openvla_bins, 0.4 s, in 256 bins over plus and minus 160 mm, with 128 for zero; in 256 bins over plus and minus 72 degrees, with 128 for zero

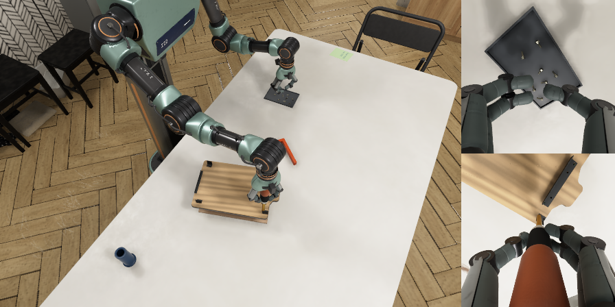R 107 140 976, 4 58 81, 92 -34 20, 18, tips 0 -18 146, 12 17 146, -12 17 146. L 249 -299 1434, 5 55 83, 92 -35 17, 11, tips 0 15 129, 12 -13 131, -12 -13 131. Base. Camera 1088, -5 -56 -83

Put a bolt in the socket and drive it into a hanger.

128 129 129 128 128 128 8 128 128 128 128 128 128 128 128 128 128 128 128 128 128 128 22 128 128 128 128 128 128 128 128 128 128 128 128
